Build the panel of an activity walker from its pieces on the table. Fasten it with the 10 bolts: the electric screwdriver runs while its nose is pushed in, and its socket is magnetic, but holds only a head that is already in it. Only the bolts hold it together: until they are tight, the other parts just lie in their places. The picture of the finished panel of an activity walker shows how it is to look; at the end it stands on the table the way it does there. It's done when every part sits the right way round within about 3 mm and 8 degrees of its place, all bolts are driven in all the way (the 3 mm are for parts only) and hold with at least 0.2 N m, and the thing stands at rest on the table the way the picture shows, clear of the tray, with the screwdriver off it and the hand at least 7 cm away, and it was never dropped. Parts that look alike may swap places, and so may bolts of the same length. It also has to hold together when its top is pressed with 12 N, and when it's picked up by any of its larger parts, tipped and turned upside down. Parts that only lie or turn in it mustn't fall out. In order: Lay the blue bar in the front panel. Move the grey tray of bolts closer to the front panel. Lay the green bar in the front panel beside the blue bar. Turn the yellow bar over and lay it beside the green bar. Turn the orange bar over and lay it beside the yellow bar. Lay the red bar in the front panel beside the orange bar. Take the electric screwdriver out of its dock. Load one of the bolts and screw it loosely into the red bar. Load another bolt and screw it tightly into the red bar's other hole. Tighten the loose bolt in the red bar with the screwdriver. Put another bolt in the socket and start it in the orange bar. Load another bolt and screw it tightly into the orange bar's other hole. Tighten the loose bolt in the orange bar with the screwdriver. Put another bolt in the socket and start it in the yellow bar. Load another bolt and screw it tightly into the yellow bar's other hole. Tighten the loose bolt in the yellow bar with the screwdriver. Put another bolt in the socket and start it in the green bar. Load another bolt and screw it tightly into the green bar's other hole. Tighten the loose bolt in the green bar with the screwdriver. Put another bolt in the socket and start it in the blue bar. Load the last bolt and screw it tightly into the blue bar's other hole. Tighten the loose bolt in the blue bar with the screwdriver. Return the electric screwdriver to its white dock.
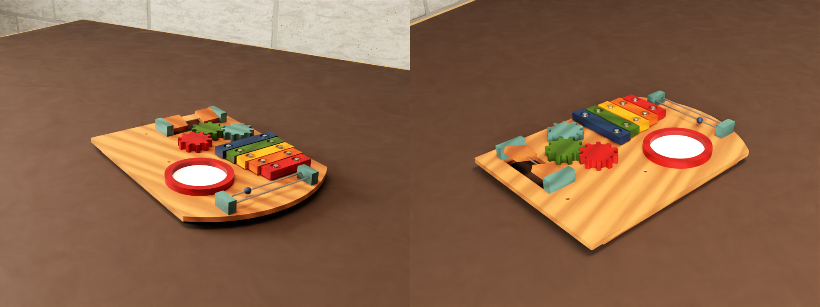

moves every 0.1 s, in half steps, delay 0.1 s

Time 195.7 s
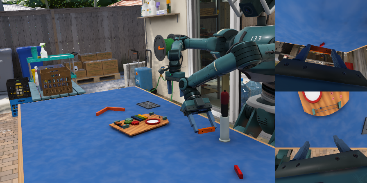C514 R546599624500600500441500581081e565534697 L559607508519571432596500527070e592534496

B500462500
B500461500
B500461501
B501460501
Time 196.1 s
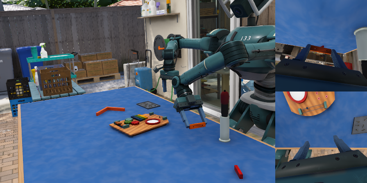C514 R540599636500600500441501581081e560534708 L554607521519570432596500527070e587534507

B501460500
B500460500
B500459500
B500460500
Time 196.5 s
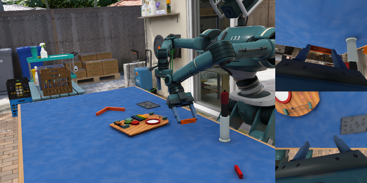C514 R533599651500600500441501581081e554534723 L547607536519571432596500527070e580534523

B500462500
B500463500
B500465500
B500467500
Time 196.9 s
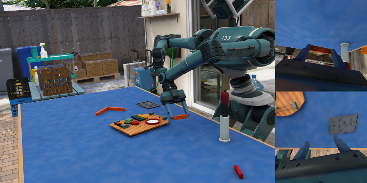C514 R527599666500600500441501581081e547534738 L541607551519570432596500527070e574534537

B500470500
B500473500
B500475500
B500478500
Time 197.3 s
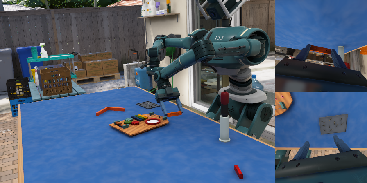C514 R522599678500600500441501581081e542534749 L536607563519570432596500527070e569534549

B500482500
B500486500
B500489500
B500492500
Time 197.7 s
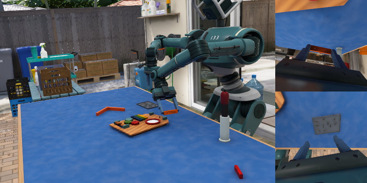C514 R519599685500600499441501581081e539534757 L533606570519570432596500527070e566534557

hold
hold
hold
hold
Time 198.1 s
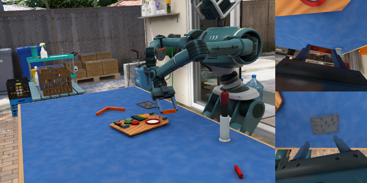C514 R518599687500600500441501581081e538534759 L532607572519570432596500527070e565534558

hold
hold
hold
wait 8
L495504513510488503500e498494503
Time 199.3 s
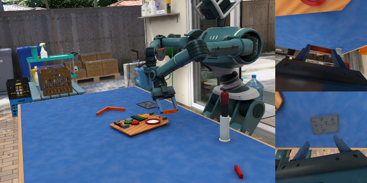C514 R518599687500600500441501581081e538534759 L532607572519571432596500527070e565534558

Re500500500 L489508531523470508500e497490505
L483510546532458513500
L479510553536452518500
L476508555537448523500
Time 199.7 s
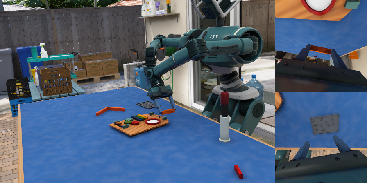C514 R518599687500600500441501581081e538534759 L530608577526580446590500544070e565533559

L475510557536446530500
L470512561534444533500
L463512564532440537500
L462510563527440541500
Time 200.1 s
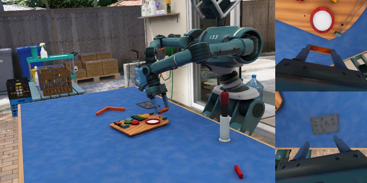C514 R518599687500600500441501580081e538534759 L525610589523595478566501575070e567536554

L463508562523440545500
L462506559519440548500
L459506555514438549500
L459506552508438551500
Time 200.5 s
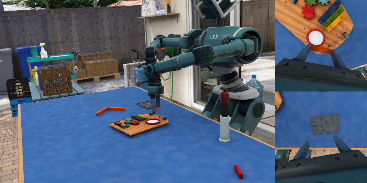C514 R518599687500600500441501581081e538534759 L517612602496600500528501596070e570539550

L460506551504440550500
L464508544498442547500
L465510538492444546500
L470514529489446544500e465522574
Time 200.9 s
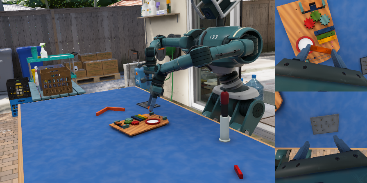C514 R518599687500600500441500581081e538533759 L509613612463593493485501599070e567541555

L476520521486448540500
L483522513485454535500
L488520509484462528500
L494512503490476517500
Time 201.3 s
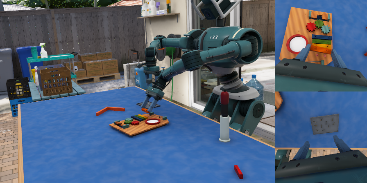C514 R518599687500600500441500581081e538534759 L504617617445577468450501587070e560547571

L499506502496490507500
hold
hold
hold
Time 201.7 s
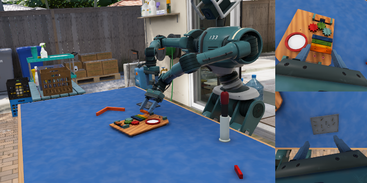C514 R518599687500600500441500580081e538534759 L503619618443571459441500581070e559550577

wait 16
L500504500
L501516503
L502524505501500498500
L502524505
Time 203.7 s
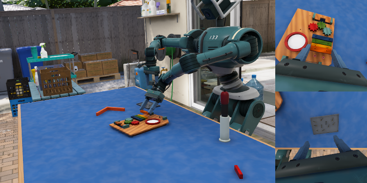C514 R518599687500600500441500581081e538534759 L503620618443571459441500581070e559551577

L499518502
L498514499
L498510496
hold
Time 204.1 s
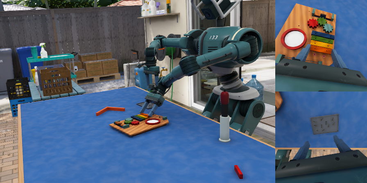C514 R518599687500600500441500581081e538534759 L503625618444572459441500581070e560553578

hold
L500500500
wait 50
L500500500500500500514
L500500500500500500505
